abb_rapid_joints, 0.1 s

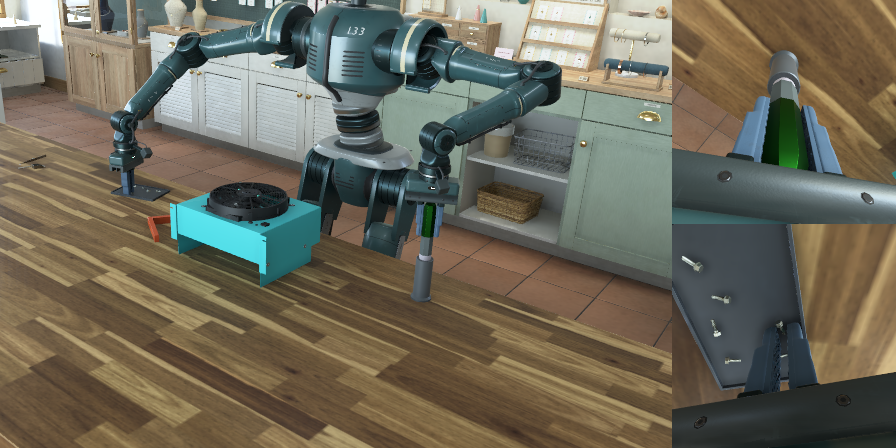R joints 48 73 -89 66 -85 50 -118, 358 -573 15, 0 0 -100, 94 33 0, 8. L joints 34 88 -55 113 -100 72 53, 337 432 169, -1 0 -100, 46 -89 0, 27. Torso joints 474. Base. Camera 1639 1104 770, -75 -53 -38, -59 80 5
T_ROB_R: MoveAbsJ [48.1,72.9,-88.6,66.2,-84.5,49.8,-118.0], vmax, fine, tool0;
T_ROB_R: g_MoveTo 8.4;
T_ROB_L: MoveAbsJ [34.3,88.2,-54.9,113.0,-99.8,71.8,53.2], vmax, fine, tool0;
T_ROB_L: g_MoveTo 27.1;
Set_torso [473.8];
Set_base [0.0,0.0,0.0];

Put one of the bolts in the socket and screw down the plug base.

T_ROB_R: g_MoveTo 0.4;
T_ROB_L: g_MoveTo 0.0;
